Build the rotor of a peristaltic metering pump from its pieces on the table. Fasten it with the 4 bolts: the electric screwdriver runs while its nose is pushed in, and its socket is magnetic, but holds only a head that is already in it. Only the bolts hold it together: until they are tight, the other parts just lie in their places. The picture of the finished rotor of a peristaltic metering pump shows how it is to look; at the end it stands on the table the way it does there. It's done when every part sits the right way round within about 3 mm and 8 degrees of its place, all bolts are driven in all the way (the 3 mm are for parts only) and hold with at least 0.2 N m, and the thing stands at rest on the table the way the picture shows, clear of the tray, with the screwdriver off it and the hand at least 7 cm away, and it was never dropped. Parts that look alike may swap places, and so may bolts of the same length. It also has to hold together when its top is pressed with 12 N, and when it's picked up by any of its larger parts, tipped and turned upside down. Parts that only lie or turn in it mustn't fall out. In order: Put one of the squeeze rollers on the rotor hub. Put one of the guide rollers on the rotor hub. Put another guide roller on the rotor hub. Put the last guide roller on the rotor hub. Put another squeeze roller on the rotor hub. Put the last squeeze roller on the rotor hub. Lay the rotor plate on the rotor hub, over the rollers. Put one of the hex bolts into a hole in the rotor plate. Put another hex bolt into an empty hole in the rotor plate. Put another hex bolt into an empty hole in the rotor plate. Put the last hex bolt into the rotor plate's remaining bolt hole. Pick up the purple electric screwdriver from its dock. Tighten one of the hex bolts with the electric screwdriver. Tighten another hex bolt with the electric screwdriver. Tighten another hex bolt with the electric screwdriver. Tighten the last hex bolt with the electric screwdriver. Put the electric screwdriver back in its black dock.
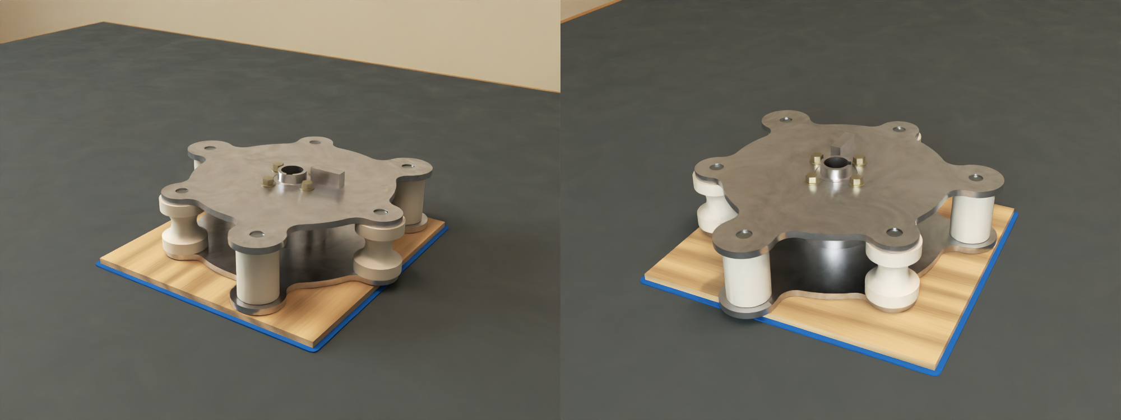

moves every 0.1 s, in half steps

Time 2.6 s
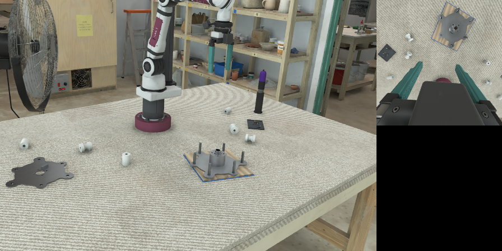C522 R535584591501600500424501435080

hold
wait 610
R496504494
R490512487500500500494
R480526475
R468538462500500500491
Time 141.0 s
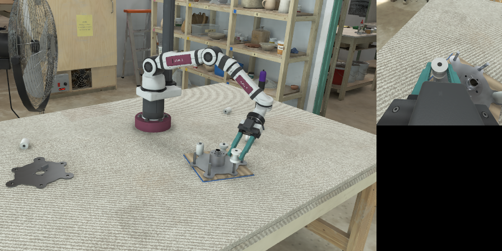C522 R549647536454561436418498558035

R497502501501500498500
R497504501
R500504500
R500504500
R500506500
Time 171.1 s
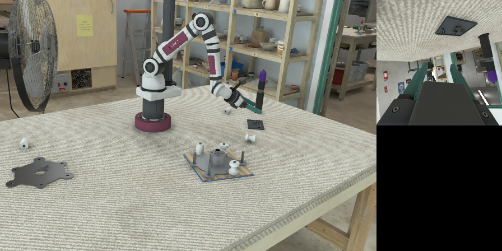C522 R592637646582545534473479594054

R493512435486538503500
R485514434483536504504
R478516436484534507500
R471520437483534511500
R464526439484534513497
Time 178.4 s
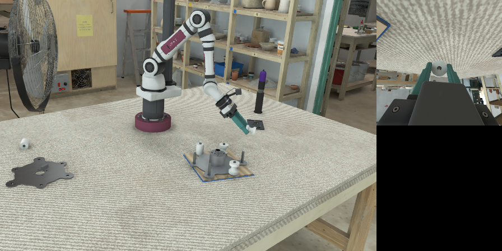C522 R576651609568571482532494595035

R478464451523518518500
R479472455519516516500
R480476462518514515500
R482482469514514514500
R485486473511512511500
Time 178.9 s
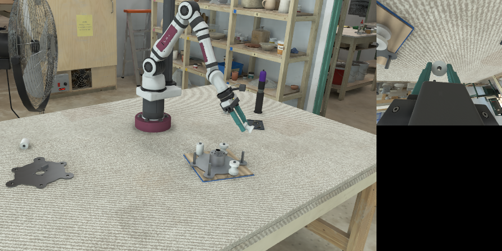C522 R571644599555582486546484587035

R487488478512510509500
R488488480512508509500
R486490480510508508500
R485492479510510508500
R483492476512512509500
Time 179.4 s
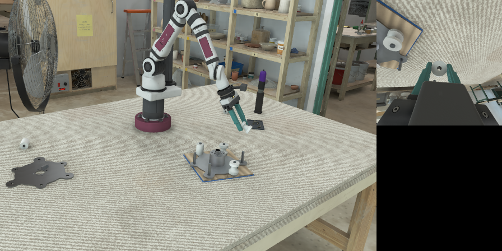C522 R567641593549587490554479582035

R480490473515512512500
R474488468518514514500
R467488464519518516500
R464488460521520519500
R462486460523522519500
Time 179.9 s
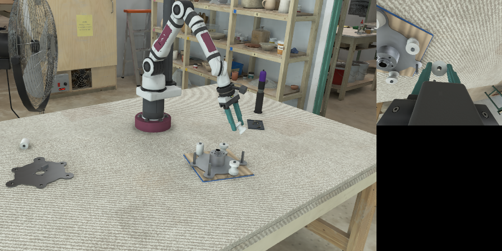C522 R559638584536593500568474568035

R459486456524522520500
R458488458524522520500
R458490458524524520500
R458492460525524518500
R455494461525522518500
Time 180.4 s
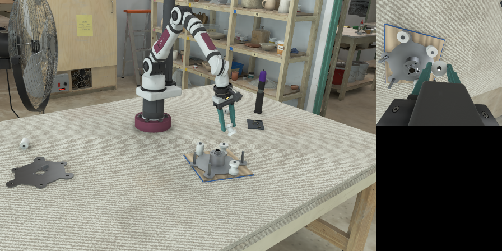C522 R547635573521596516585473545035

R454496463525522518500
R454496465525522518500
R453498467525522518500
R452500469525522518500
R452502469525522518500
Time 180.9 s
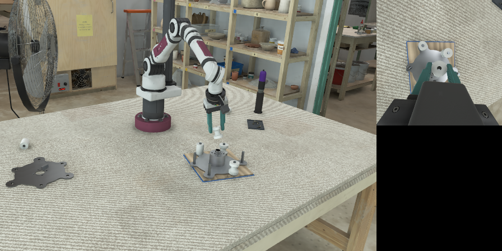C522 R534634565511593536596481521035

R451504470528522517500
R451508472528522517500
R450512474526522516500
R450516474526520516500
R457524479522516515500
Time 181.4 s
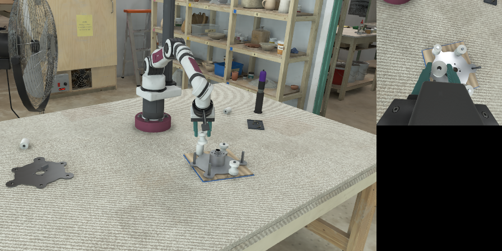C522 R522636558507584554600492500035

R465530484517514511500
R476530489512510509500
R486528492507504505500
R493522497504502501500
R498512499
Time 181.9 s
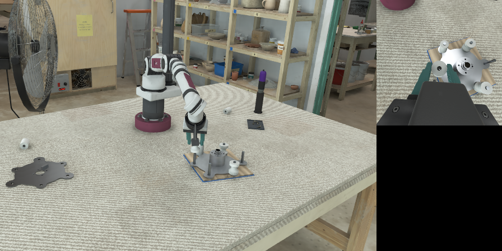C522 R516644556506578562600499491035

R500504500
hold
R500500500
hold
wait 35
R500502500499500502500
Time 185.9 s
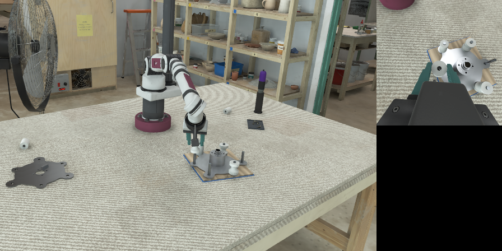C522 R516644556506578562600499491035

R499506502499500504500
R500510504498498506500
R501508503
R500508500
hold
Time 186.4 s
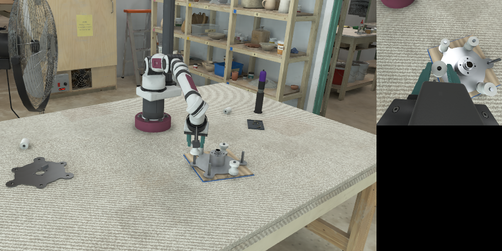C522 R516646556504579561600501492035

R500502500
hold
R499502502
hold
hold
R498502499
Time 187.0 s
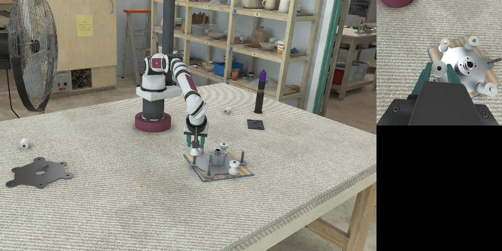C522 R516646556504579561600501492035

R498504499
R498508499
R500512500
R500512500
R498512499
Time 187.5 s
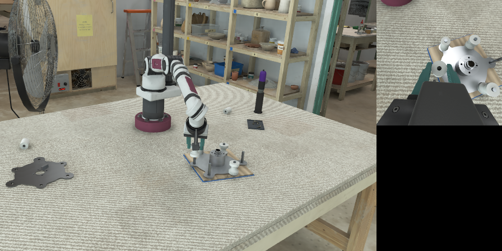C522 R516649556504579561600501492035

R498512499
R498512499
R500510500
R500510500
R500512500
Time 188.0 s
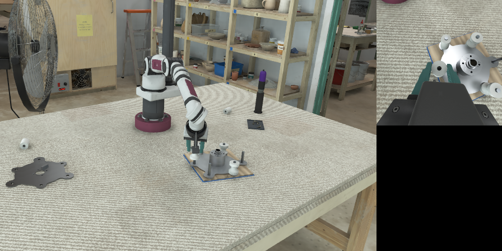C522 R516651556504579561600501492035

R498512499
R498512499
R498510499
R500510500
R500512500
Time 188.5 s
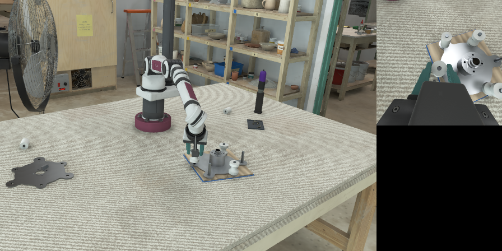C522 R516654556504579561600501492035

R500512500
R500512500
R500512500
R500508500
R500504500
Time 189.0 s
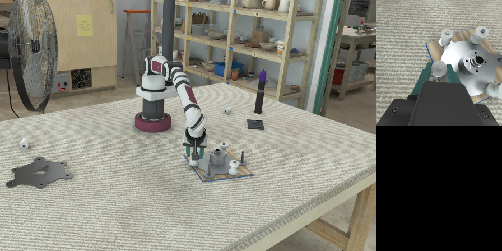C522 R516657556504579561600501492035

hold
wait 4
R500502500500500500517
hold
hold
hold
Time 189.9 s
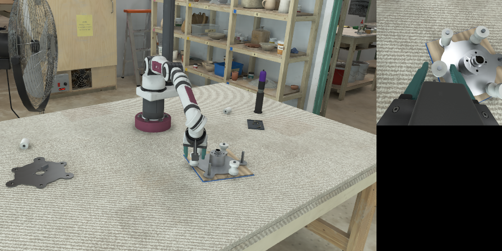C522 R516658556504579561600501492052

hold
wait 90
R500496500
R500486500
R502474501
R506460502498498499500
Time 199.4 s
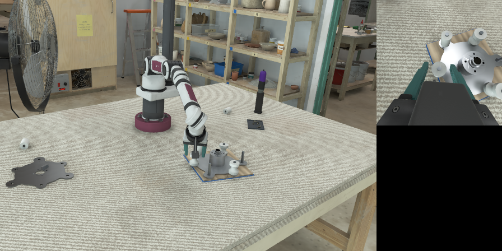C522 R516655556504579561600501492052

R514452508497494497500
R530452516494488493500
R546462524492482488500
R560476534489476485500
R565486542488470482500
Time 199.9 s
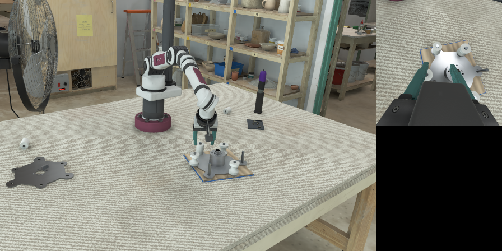C522 R526644561502583556600493505052

R567492548488470482500
R566494551488470480500
R565496553488470480500
R563496554488470480500
R559498557488468480500
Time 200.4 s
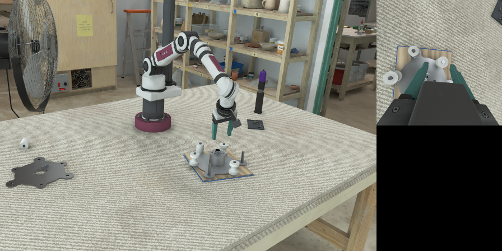C522 R543643575502589546592480534052

R556498560489468479500
R555498562491470479500
R555498564491470479500
R551500567491470479500
R546500569491468479500
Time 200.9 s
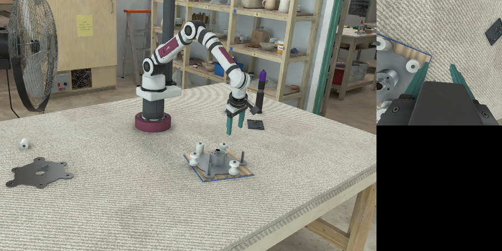C522 R556643589506592539575471559052

R543500570491468479500
R543500572493470480500
R538500573493470480500
R534500573493468478500
R532502577493468478500
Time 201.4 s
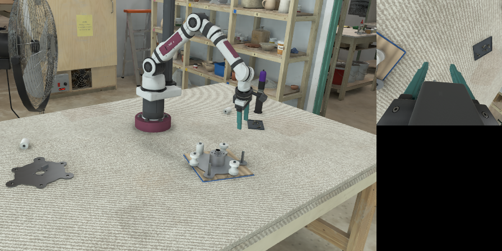C522 R568643610513594533546465582052

R530502578493468478500
R525504578495468479500
R523504580495468479500
R520504581495470479500
R517502584496470477503
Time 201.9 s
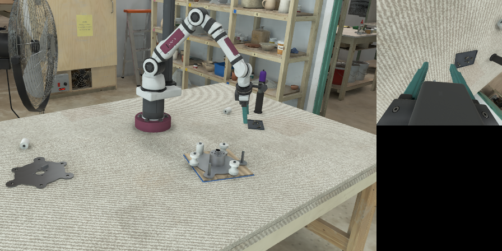C522 R575644632521593532514465593052

R512502584496468477500
R511504583496468477500
R506506584495468479496
R503504587498468478500
R498504587498468478500
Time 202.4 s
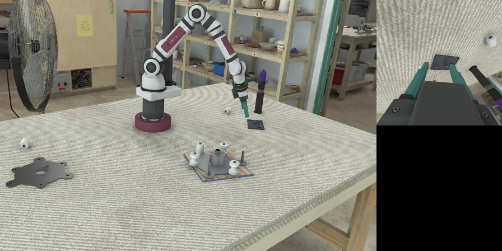C522 R577645652529590533484470594051

R495506586498468478500
R490506586499468476500
R486506585500468477500
R485508584500468477500
R480508585500468477500
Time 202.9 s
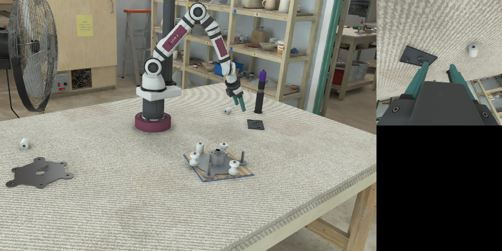C522 R575647674536584540452480585051

R478508586500468477500
R475510582500470477500
R471512581501470475500
R470512576503470475500
R471510568502474479500
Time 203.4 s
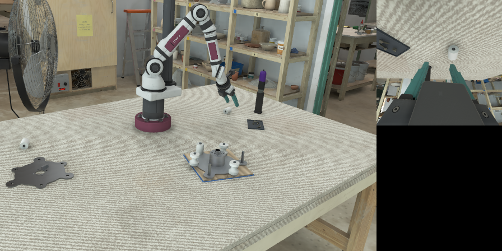C522 R567650698541576551426495567051

R475510555502478484503
R480508540502484488500
R489506524503490493500
R496502511501496496497
hold
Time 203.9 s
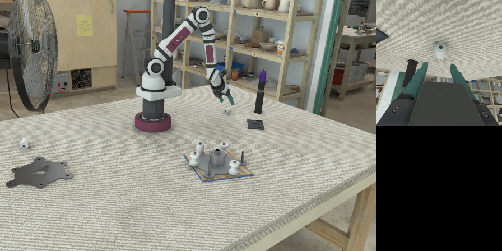C522 R563652708542571556418503557054

hold
hold
hold
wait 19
R500504500
R501510503
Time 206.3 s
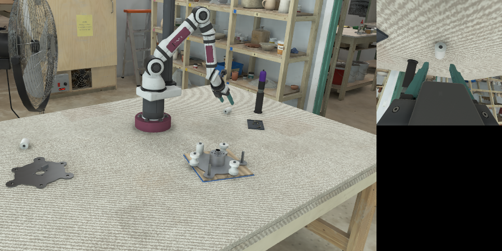C522 R563652708542571556418502557050

R503520503
R506530507501498498500
R506536507
R504536506
R504532506
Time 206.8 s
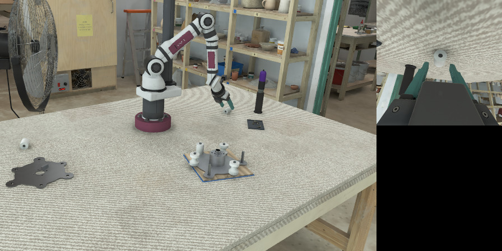C522 R564659709541571557418503556050

R503528503
R501520503
R502512501
R500506500
R500504500
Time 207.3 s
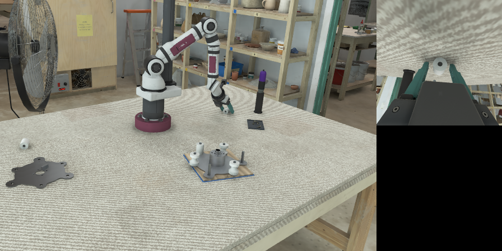C522 R565664710542571557418503556050

hold
R500500500499500502470
hold
R500500500500500500500
hold
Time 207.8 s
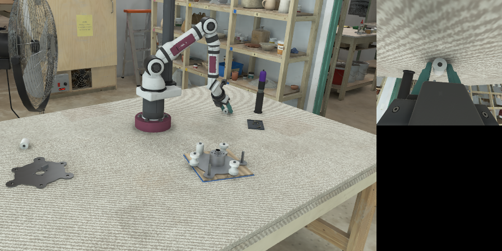C522 R565664710541571557418502556030

R500500500
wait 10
R500498500
R500490500
R500482500502500501500
R502474505504496500500
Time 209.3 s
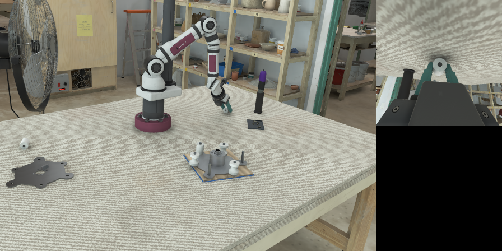C522 R565663710541571557418502557029

R506468511508492501500
R511466517514486503500
R510468519518480505500
R506476517519476505500
R502482511521472508500
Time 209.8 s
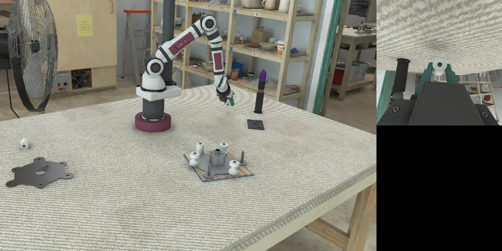C522 R566655714530564570411494544029

R496484499519470512500
R489484483514468514500
R483486468507466516500
R480488452500466517500
R480490434491468518500
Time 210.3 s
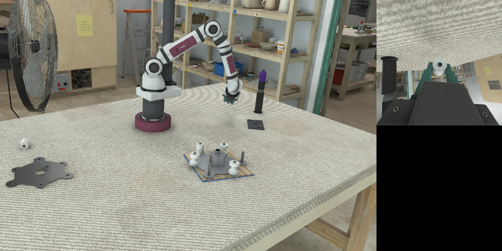C522 R563651710504558581404480519029

R482492420485472518500
R486494409478476517500
R490498399475478516500
R492498392470480516500
R497498387466484515500
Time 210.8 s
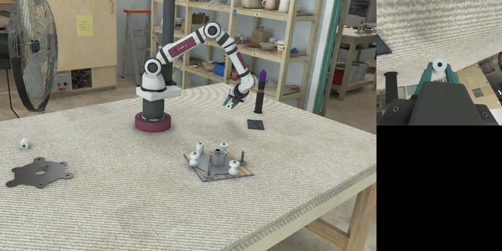C522 R559649683475571566406465502029

R501500387463490513500
R503502387463492512500
R505500388461496511500
R507500389461498511500
R507500389462500509500
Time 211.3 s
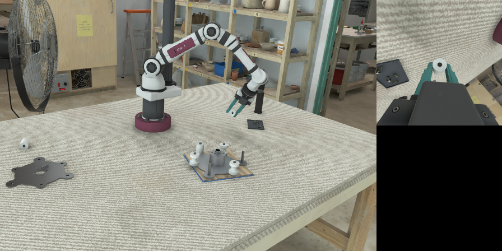C522 R559649653463584539411456510029

R507498389462502509500
R506496391460504508500
R505496393460504508500
R506496395462506509500
R505496399463506507500
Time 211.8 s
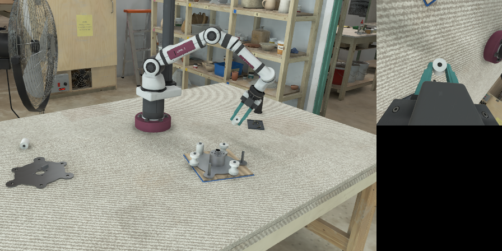C522 R560648626458590514415456528029

R504496401461508506500
R504494401462508505500
R502492402464510505500
R498492405464510505500
R499490408462510505500
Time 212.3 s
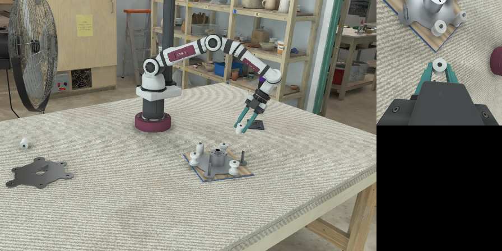C522 R561646596452587487422465551029

R499490409463510503500
R500490412463512503500
R499490414463512503500
R499490418463512501500
R499492420466510500500
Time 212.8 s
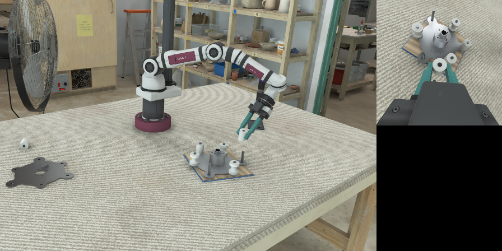C522 R560643572447578466430483570029

R501500432470508499500
R501508447475508499500
R501514464481506499500
R502518479489502500500
R502518490
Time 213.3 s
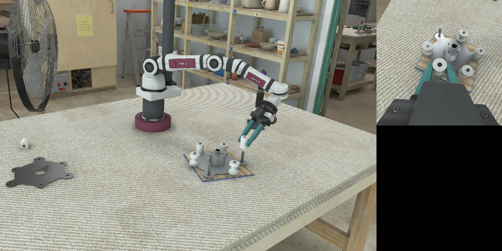C522 R559645559444570455436498577029

R501514498498498499500
R502508501
hold
hold
hold
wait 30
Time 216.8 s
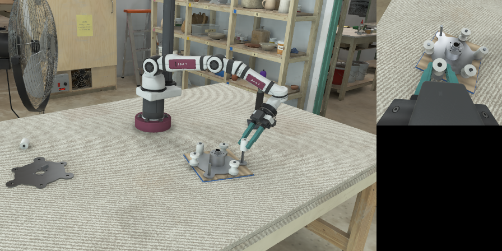C522 R560647559445570454435499576029

R498502499
R497506497
R499510497
R500510500
R500508500
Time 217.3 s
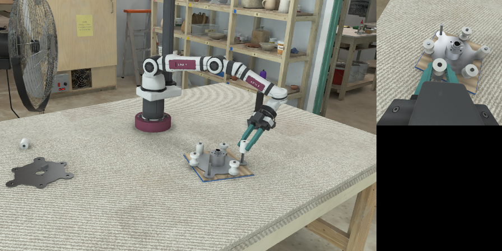C522 R559648558445570454435499576029

hold
R501502498
hold
R500504500
R498504499
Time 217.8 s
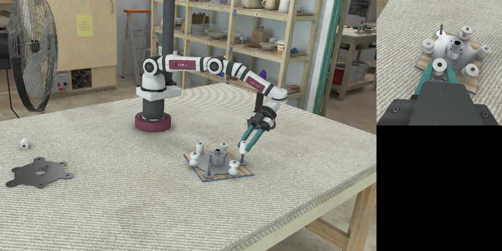C522 R559649558445570454435499576029

hold
R499502497
R499504497
R498508499
R500512500
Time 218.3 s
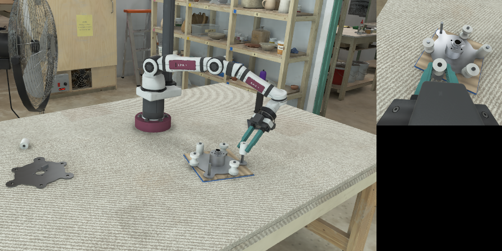C522 R559650558445570454435499576029

R500514500
R498512499
R500512500
R500512500
R500512500
